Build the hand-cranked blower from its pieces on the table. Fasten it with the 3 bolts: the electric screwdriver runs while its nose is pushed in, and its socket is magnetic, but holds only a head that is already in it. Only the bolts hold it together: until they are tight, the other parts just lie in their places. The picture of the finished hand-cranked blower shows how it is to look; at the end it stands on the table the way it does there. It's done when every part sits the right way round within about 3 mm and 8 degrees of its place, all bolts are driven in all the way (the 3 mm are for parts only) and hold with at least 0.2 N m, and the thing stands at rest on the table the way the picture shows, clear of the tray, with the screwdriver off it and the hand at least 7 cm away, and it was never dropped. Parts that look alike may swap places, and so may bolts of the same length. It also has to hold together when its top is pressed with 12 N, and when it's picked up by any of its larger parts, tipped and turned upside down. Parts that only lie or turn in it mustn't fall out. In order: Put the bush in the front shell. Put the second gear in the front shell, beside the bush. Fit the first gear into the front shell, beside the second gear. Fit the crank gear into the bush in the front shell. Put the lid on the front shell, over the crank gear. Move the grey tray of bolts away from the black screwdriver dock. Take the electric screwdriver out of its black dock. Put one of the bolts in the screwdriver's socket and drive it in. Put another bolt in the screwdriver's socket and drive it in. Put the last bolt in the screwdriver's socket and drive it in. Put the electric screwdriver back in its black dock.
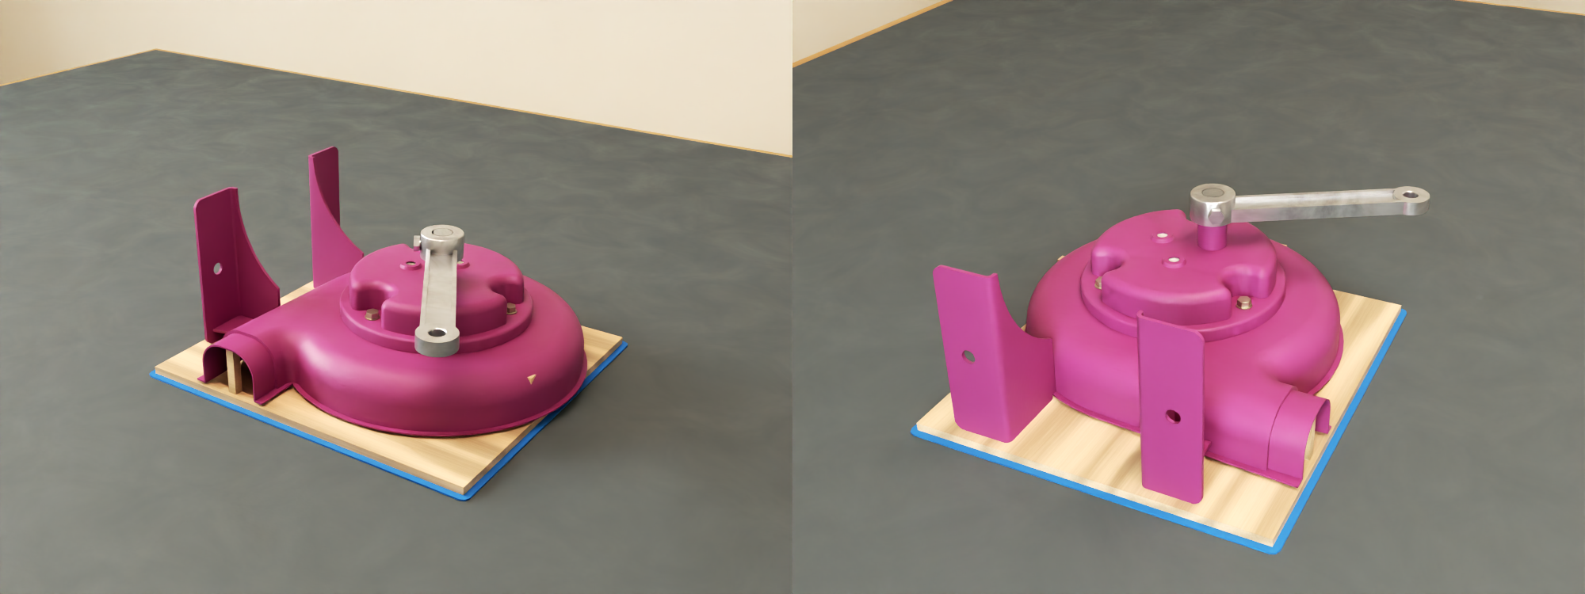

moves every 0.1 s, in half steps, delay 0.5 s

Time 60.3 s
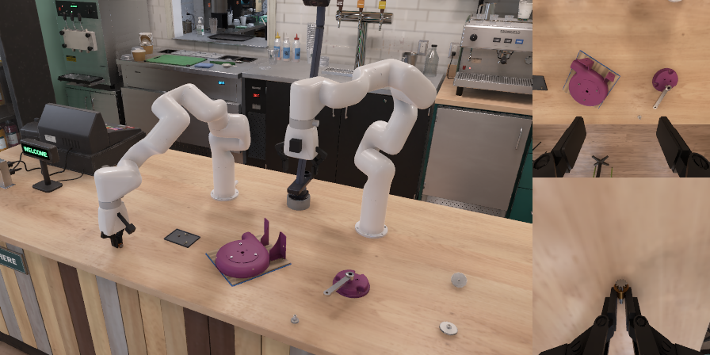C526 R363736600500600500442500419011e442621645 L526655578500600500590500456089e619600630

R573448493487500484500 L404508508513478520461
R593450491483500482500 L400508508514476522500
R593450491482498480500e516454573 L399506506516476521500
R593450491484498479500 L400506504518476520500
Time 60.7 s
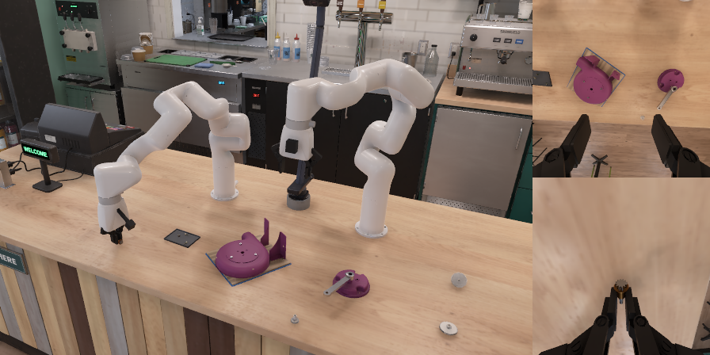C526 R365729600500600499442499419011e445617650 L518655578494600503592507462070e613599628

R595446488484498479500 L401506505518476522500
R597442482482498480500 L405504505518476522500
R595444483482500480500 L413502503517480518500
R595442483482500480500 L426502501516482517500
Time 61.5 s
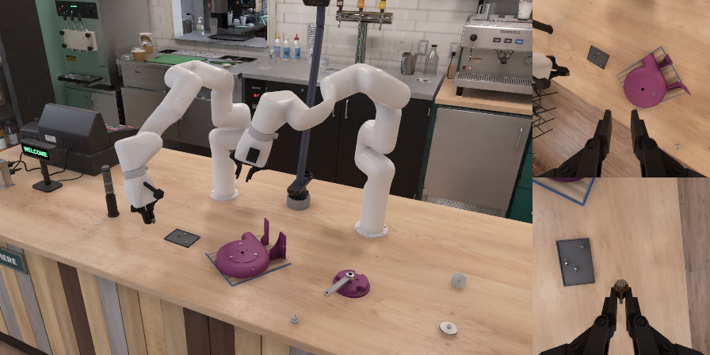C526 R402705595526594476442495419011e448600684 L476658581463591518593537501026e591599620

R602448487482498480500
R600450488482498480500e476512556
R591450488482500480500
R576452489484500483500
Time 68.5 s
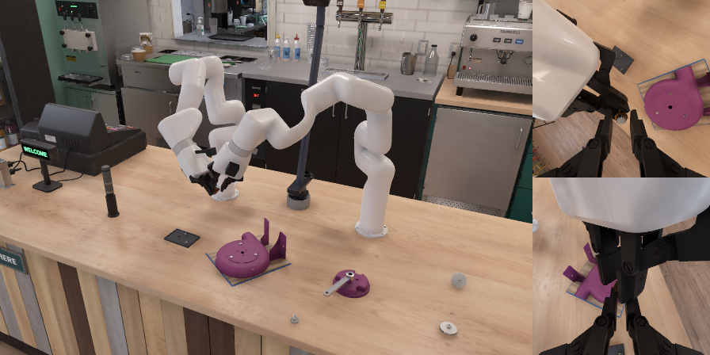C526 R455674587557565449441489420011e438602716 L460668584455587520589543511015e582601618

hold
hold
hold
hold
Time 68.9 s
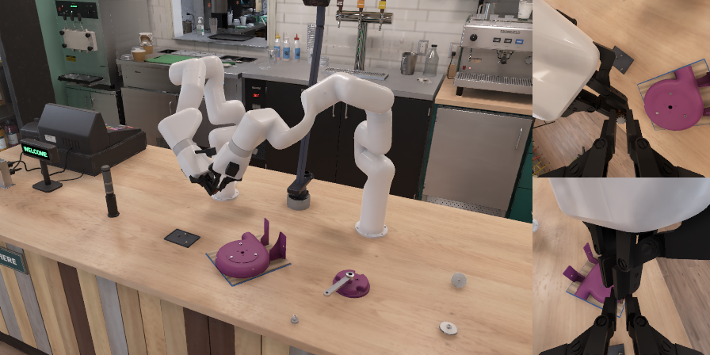C526 R455674587557565449441489420011e438602716 L460668584455587520589543511013e582601618

hold
hold
hold
R500500500500500500517
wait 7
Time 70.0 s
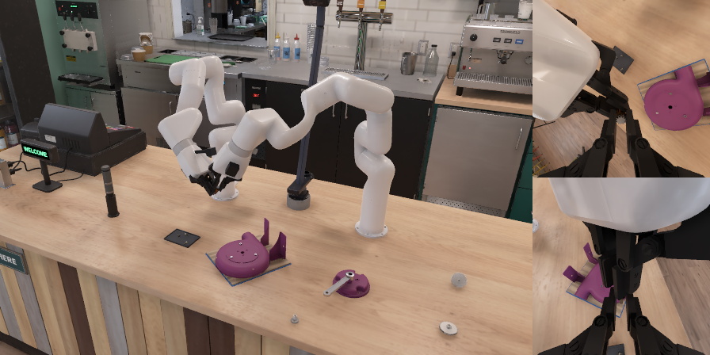C526 R455674587557564449441489420022e438602716 L460668584455587520589543511013e582601618

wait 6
R494492506
R482482514
R471470522
R467462531
R464462530503500501500
R464470526505500504500
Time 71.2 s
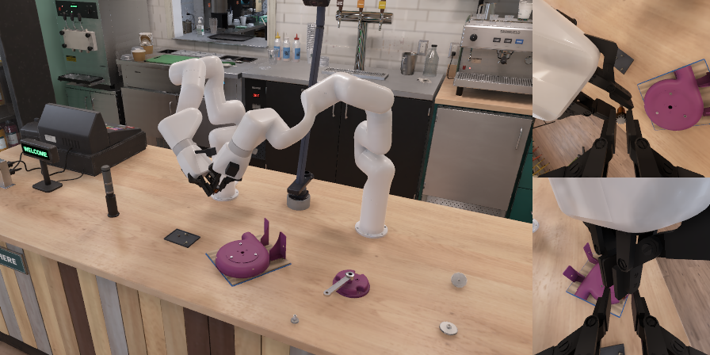C526 R455674587557565449441490420028e438602717 L460668584455587520589543511013e582601618

R470488520509500509500 L505510497498500496500
R473508512517502516500 L514528492495500491500
R474526511525502521500 L526554486491502482500
R476528510526502523500 L536572483486504474500
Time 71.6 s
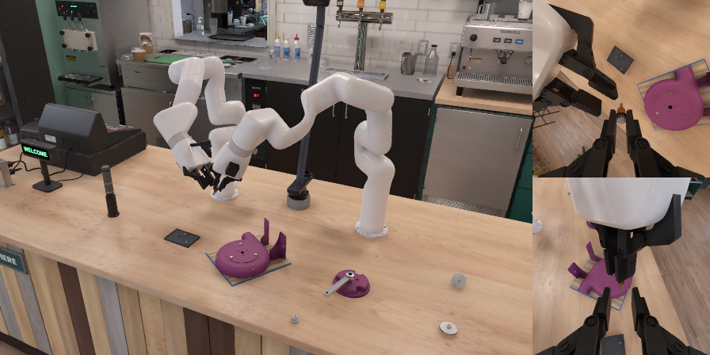C526 R449667593557564449440489420028e439605725 L460668584455587520589543511013e582601618

R476530510527504524500 L542586482485504467500
R478530510528504526500 L546594480484504466500
R475532509528504526500 L549592476484504466500
R472530508526504527500 L548586479485504467500
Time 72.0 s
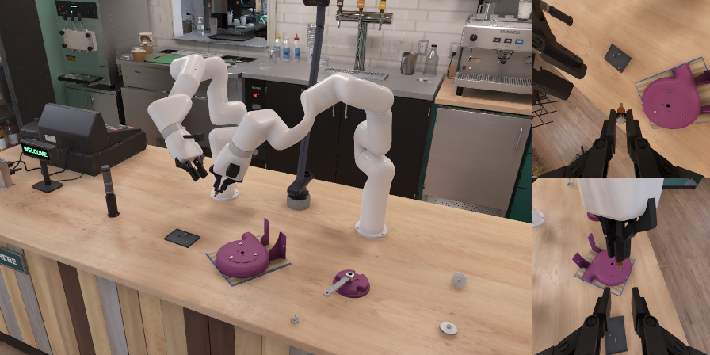C526 R442666597550574455440492420028e442603724 L462672583459590518591539510013e581601618

R472530508526506527500 L539580484488504473500
R472530508525506525500 L527574488490504481500e467516502
R473530510525504525500 L514566492494502489500
R476526510523504526500 L504552498
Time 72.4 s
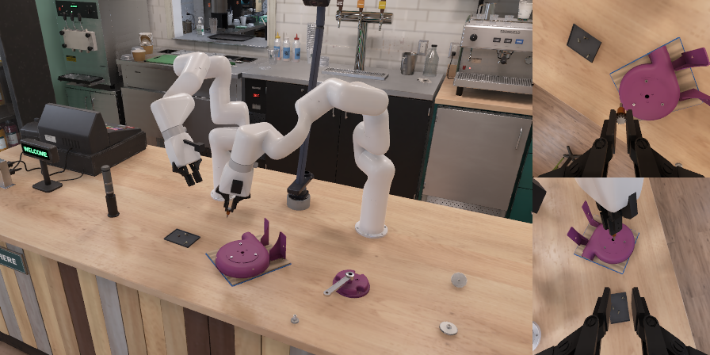C526 R437673599534589470439496421028e447601717 L472691579482598508598517504013e575604617

R481522508518504522500 L499534498
R487516505513504516500 L500516500
R492508502507502510500
R497502499505500504500
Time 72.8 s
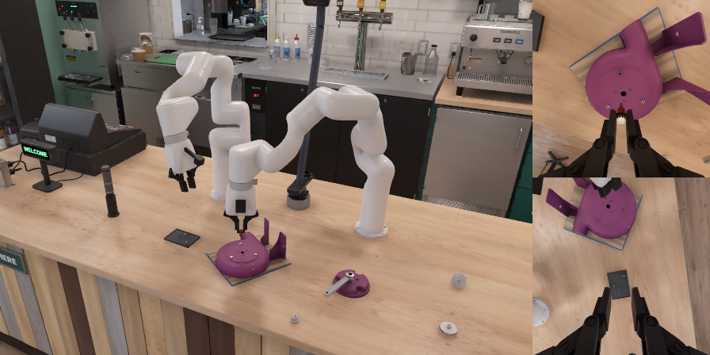C526 R431680601515598487436499423028e449599709 L479709575500600501600500500013e568607616

hold
hold
hold
hold
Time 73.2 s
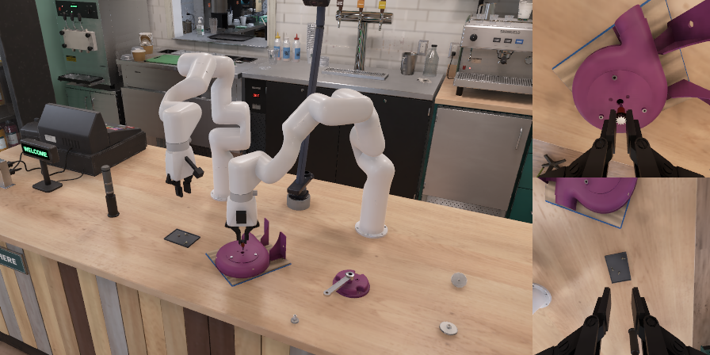C526 R427684603501600498434499425028e450598705 L479714575501600500600499500013e566608616

hold
hold
hold
hold
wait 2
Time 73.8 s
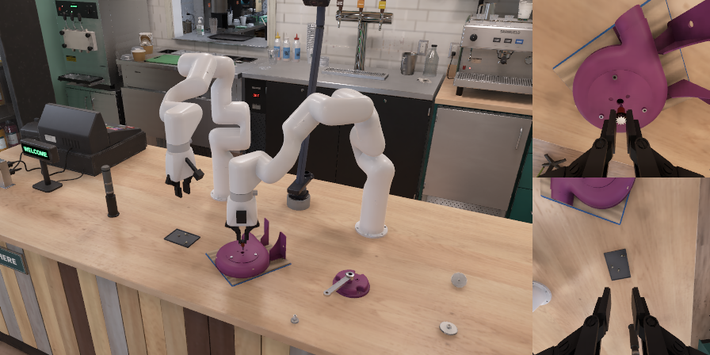C526 R427684603500600500434500425028e451598704 L479714575501600500600499500013e566608615

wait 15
L500500500498500501500
L497500499497500504500
L497502499497500504500
L499506498
L499510498498500501500
L499512498
L498510501
L499510503
L501510502
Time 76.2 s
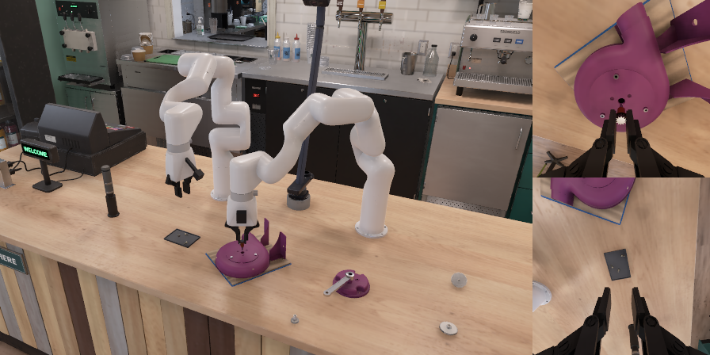C526 R427684603500600500434500425028e451598704 L479715575499600499600501500013e567608616

L502510499
L500510500
L500510500
L500510500
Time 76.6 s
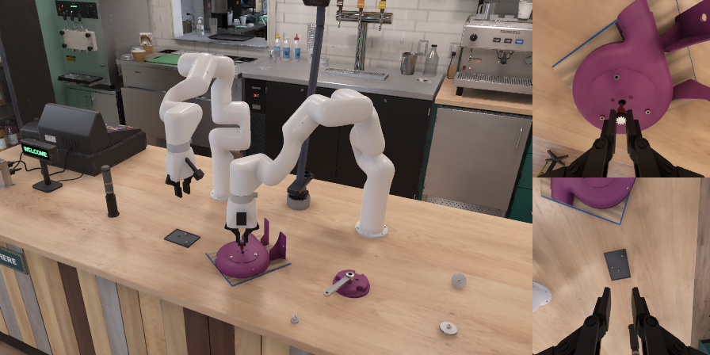C526 R427684603500600500434500425028e451598704 L479717575499600498600501500013e566609616

L501508497
L500506500
L498506501
L498504501
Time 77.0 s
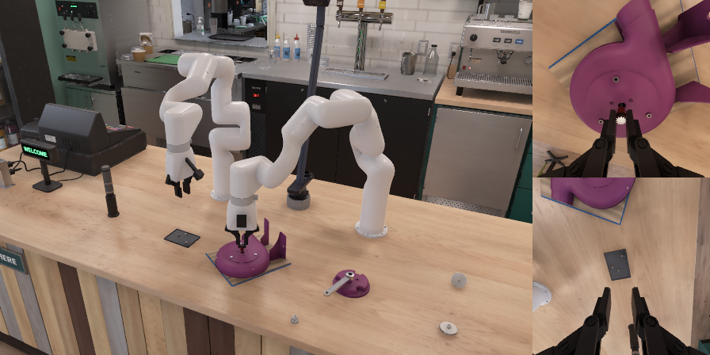C526 R427684603500600500434500425028e451598704 L479719575499600498600501500013e565609615

L500506500
L502508499
L500500500
hold
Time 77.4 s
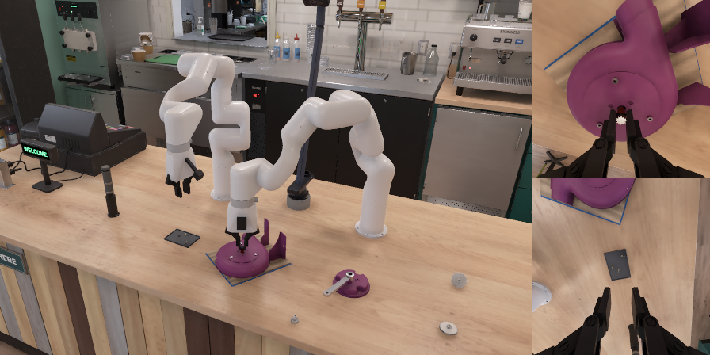C526 R427684603500600500434500425028e451598704 L479721575498600498600502500013e564610615

L500500500
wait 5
L502502499
L502504499
L502508499
hold
hold
hold
hold
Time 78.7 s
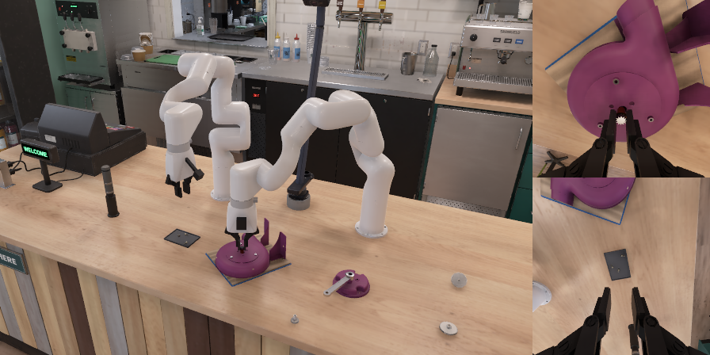C526 R427684603500600500434500425028e451598704 L479721575498600498600502500013e564610615

L501508502
hold
L504506500
hold
L502506499
L501508497
hold
L499508498
hold
L497506499
L498506501
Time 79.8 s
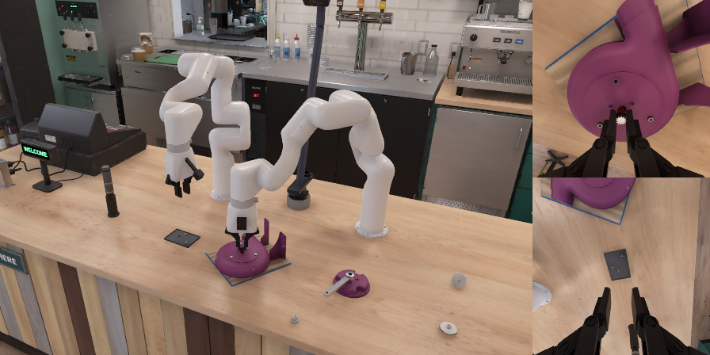C526 R427684603500600500434500425028e451598704 L479721575498600498600502500013e564610615

L497506504
hold
L498504505
L501504506
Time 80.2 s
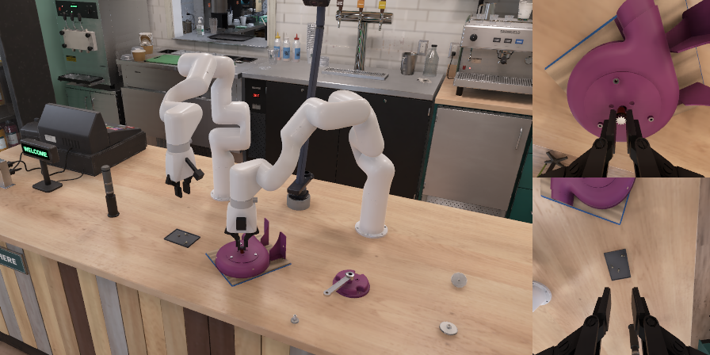C526 R427684603500600500434500425028e451598704 L479721574499600498600501500013e564610615

L503506505
hold
L505506502
L507506501
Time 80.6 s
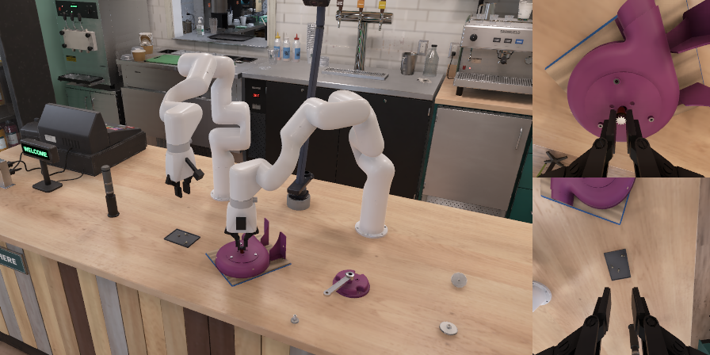C526 R427684603500600500434500425028e451598704 L479721575499600498600501501013e564610615

L506508499
L505508497
L506508494
L506508494
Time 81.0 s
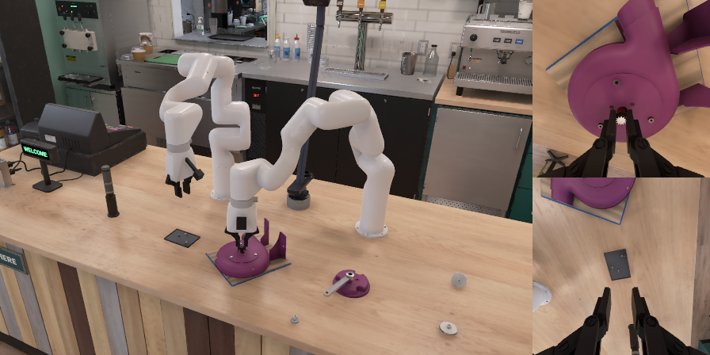C526 R427684603500600500434500425028e451598704 L479721575498600498600502500013e564609615

L502504499
L500504500
L500506500
hold
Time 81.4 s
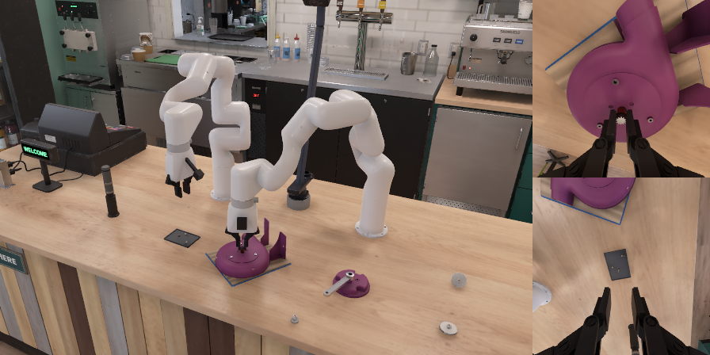C526 R427684603500600500434500425028e451598704 L479722575498600498600502500013e564609615

L500504500
L500506500
L500508500501500502500
L499506498
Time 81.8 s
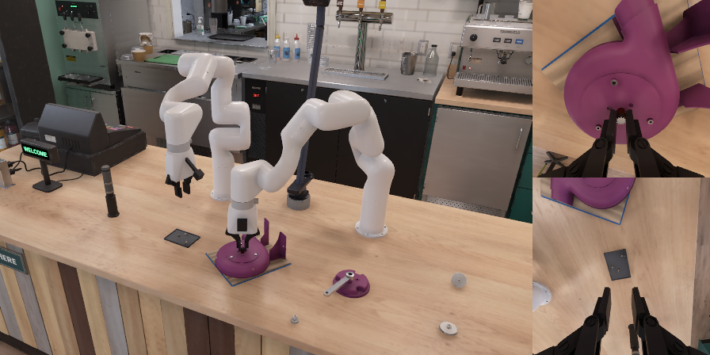C526 R427684603500600500434500425028e451598704 L479723575498600498600502500013e564610615

L499504498
L499504498
L499504498
L500506500
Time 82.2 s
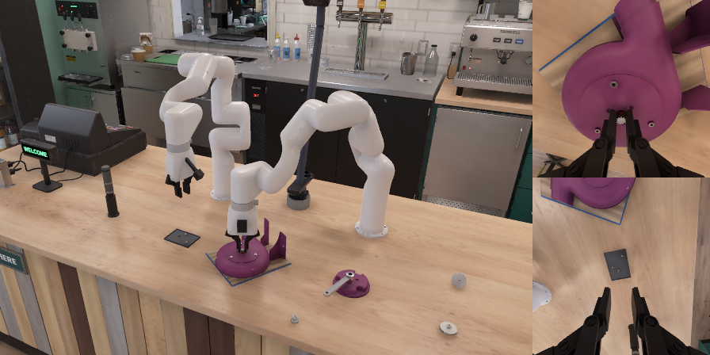C526 R427684603500600500434500425028e451598704 L479724575498600498600502500013e563610614

L500508500500500500500
hold
L503508501502500499500
L503508501501500497500
L504506503
hold
L500500500500500500500
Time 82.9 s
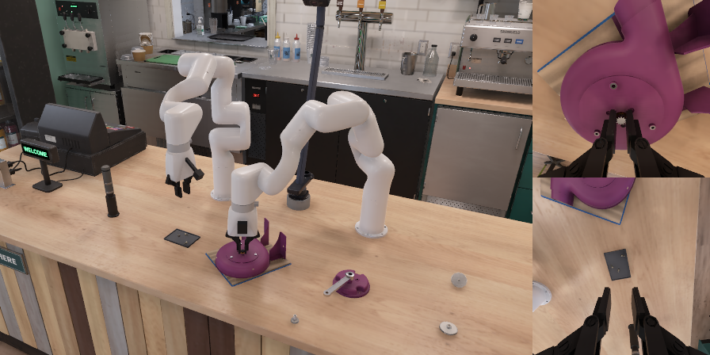C526 R427684603500600500434500425028e451598704 L479725575498600499600502500013e563610614

hold
hold
hold
hold
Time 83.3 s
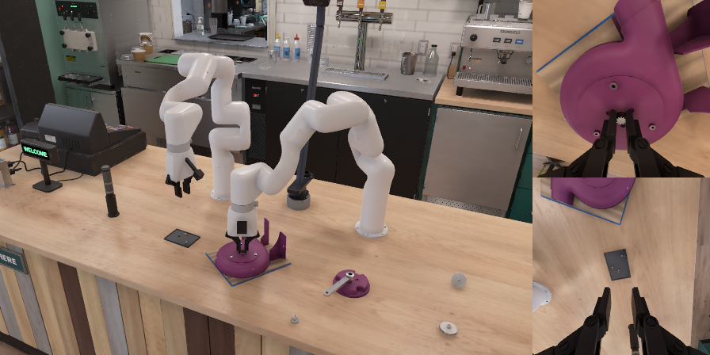C526 R427684603500600500434500425028e451598704 L479725575499600499600501500013e563611614

hold
L500500500500500500515
L500500500500500500511
hold
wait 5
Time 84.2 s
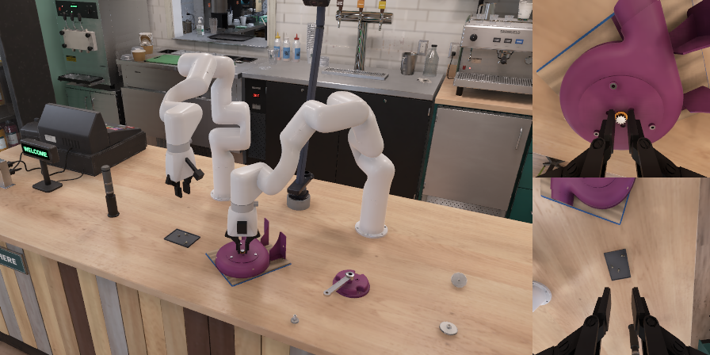C526 R427684603500600500434500425028e451598704 L479725575499600499600501500025e563611614

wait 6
L500488500
L499470498500500500514
L502458490500498500500
L508460482500494500500
L520472465500484500500
L532484445502474499500
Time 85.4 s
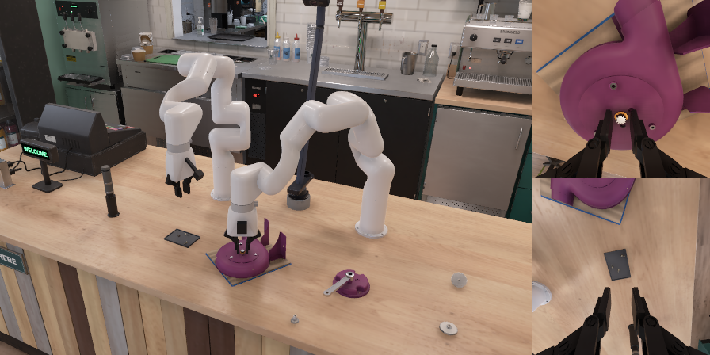C526 R427684603500600500434500425028e451598704 L479725575499600499600501500024e563610614

L543498427502468499500
L542502426500466500500
L543506427500464500500
L546508425502464499500
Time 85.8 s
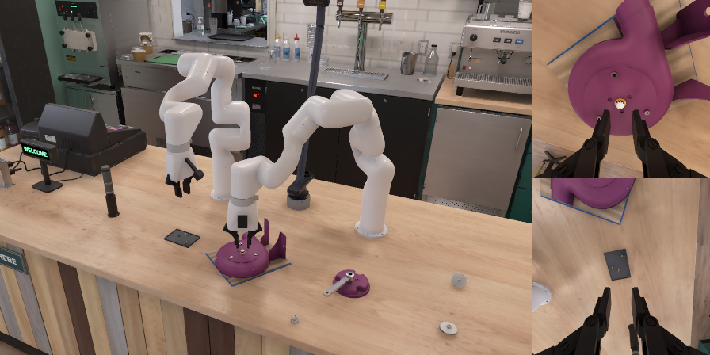C526 R427684603500600500434500425028e450598704 L480716572498600498600502504038e567608614

L545506426503464501500
L542506430500466500500
L543506427500466500500
L542506426500466500500e491512482
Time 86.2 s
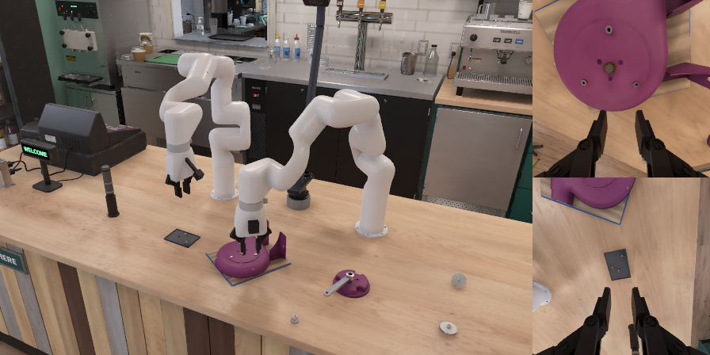C526 R427684603500600500434500425028e451598704 L489716557499600499596501528038e569608611

L546506421500464500500
L541506428500466500500
L543504423500464500500
L542504426500464500500
